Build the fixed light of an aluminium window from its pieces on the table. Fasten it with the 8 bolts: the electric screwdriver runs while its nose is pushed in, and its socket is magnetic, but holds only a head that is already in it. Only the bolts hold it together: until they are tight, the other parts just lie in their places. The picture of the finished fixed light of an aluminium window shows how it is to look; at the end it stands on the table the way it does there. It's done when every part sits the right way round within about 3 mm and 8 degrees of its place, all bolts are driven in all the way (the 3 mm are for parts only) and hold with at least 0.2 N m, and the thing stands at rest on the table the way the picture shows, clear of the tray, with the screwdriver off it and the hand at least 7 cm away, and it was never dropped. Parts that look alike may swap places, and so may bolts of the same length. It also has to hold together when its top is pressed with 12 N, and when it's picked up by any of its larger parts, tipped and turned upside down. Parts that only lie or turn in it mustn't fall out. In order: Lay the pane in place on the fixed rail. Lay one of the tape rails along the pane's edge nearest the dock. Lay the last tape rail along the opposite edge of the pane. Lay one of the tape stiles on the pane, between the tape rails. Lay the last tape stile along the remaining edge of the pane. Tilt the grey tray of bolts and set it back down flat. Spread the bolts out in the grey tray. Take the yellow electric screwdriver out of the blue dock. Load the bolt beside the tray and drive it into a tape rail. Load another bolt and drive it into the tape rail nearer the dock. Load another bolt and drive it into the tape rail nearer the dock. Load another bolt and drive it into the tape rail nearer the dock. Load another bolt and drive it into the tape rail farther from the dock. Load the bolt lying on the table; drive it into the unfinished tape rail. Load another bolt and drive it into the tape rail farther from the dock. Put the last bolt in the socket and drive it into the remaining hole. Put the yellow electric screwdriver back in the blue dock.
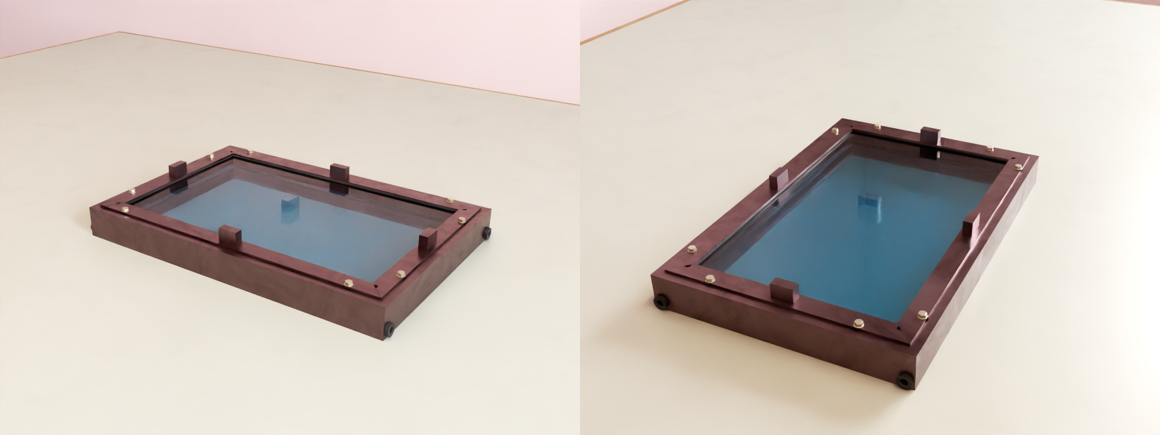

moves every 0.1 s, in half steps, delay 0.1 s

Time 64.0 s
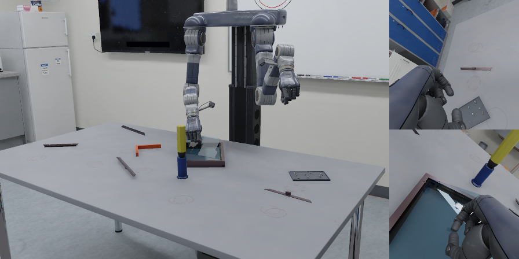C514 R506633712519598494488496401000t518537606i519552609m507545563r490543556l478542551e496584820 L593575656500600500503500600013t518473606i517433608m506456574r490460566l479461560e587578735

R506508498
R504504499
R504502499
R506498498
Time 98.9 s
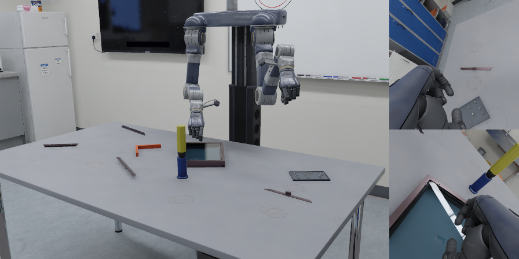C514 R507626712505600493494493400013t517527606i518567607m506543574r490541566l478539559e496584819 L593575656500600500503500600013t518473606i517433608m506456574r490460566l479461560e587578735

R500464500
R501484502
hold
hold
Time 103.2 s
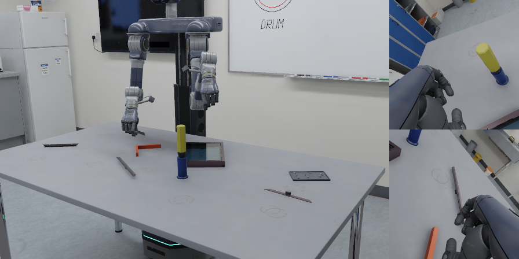C514 R426626727505600493495494400013t517527607i518567607m506543574r490541566l478539559e414592833 L512583672500600500503500600013t518473606i517433608m506456574r490460566l479461560e506587751

R500512503
hold
hold
hold
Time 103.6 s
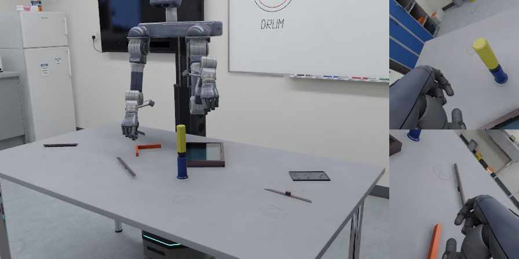C514 R426629727505600493495494400013t517527607i518567607m506543574r490541566l478539559e414596833 L512587671500600500503500600013t518473606i517433608m506456574r490460566l479461560e506591750

hold
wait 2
R498498504
R485498510
R467498517
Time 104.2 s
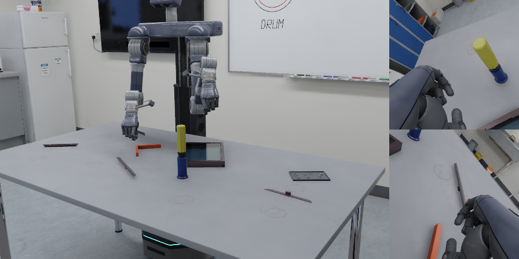C514 R426629727505600493495494400013t517527607i518567607m506543574r490541566l478539559e414596833 L512587671500600500503500600013t518473606i517433608m506456574r490460566l479461560e506591750

R444500526
R426502536500498500500
R415502542500498503500
R409500544500498503500
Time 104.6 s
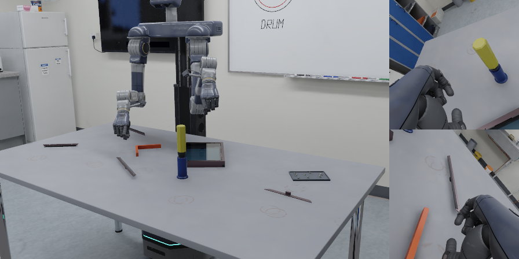C514 R412630733505600493496493400013t517527607i518567607m506543574r490541566l478539559e415597838 L512587672500600500503500600013t518473606i517433608m506456574r490460566l479461560e506591750

R408500546
R407500544501498502500
R407502544501498502500
R405504542
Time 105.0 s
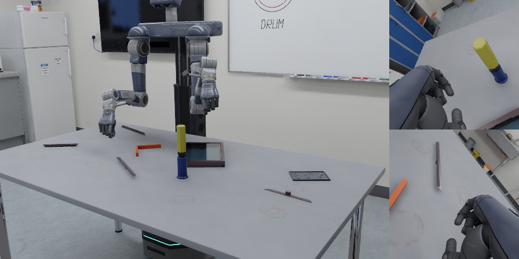C514 R392630743504600493497493400013t517527607i518567607m506543574r490541566l478539559e417597842 L512587672500600500503500600013t518473606i517433608m506456574r490460566l479461560e506591750

R407504541500498503500
R408502543
R408500543
R408500543501498502500
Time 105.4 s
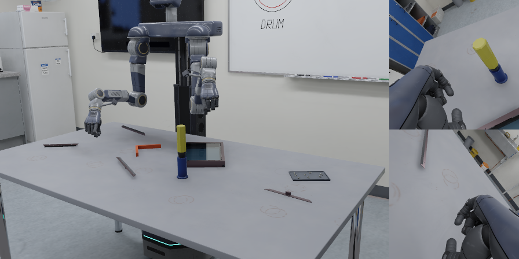C514 R371631751503600493498493400013t517527607i518567607m506543574r490541566l478539559e415597840 L512587672500600500503500600013t518473606i517433608m506456574r490460566l479461560e506591750

R408502543
R407502541
R407500541500498503500
R407500541
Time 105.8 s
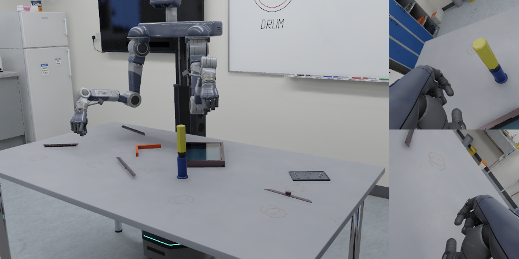C514 R351631760502600493500493400013t517527607i518567607m506543574r490541566l478539559e408596836 L512587672500600500503500600013t518473606i517433608m506456574r490460566l479461560e506591750

R407500541
R407500541501498502500
R414500538
R423500536
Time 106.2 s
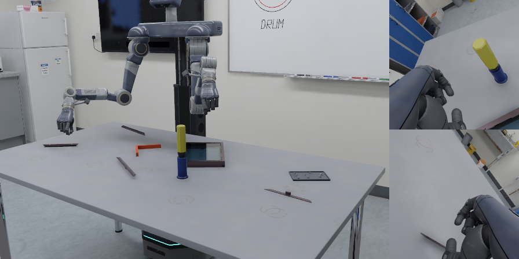C514 R328632770501600494501494400013t517527607i518567607m506543574r490541566l478539559e392591832 L512587672500600500503500600013t518473606i517433608m506456574r490460566l479461560e506591750

R441500529500500503500
R459498519
R479498509
hold
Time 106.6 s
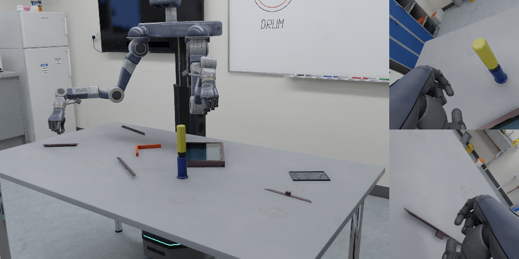C514 R318632774501600493502493400013t517527607i518567607m506543574r490541566l478539559e386587831 L512587672500600500503500600013t518473606i517433608m506456574r490460566l479461560e506591750

R501500502
hold
hold
hold
hold
R501498502
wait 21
R503500500
R508510494
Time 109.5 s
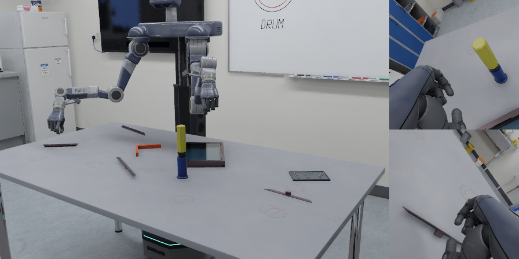C514 R318632774500600494501494400013t517527607i518567607m506543574r490541566l478539559e385587831 L512587672500600500503500600013t518473606i517433608m506456574r490460566l479461560e506591750

R516524484500498500500
R523540478
R527548473
R519548482
